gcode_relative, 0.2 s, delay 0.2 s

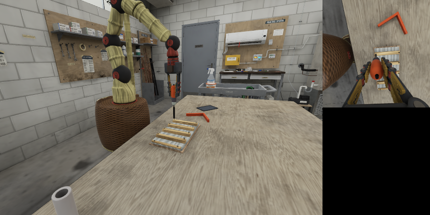R 412 0 963, 2 0 -100, 100 -8 2, 33. Base. Camera 712 -817 1141, -41 86 -29, 91 42 -3

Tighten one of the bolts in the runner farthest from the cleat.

G91 G1 X-0.1 Y0.4 Z-1.0 A0.0 B0.0 C0.0 S24.0
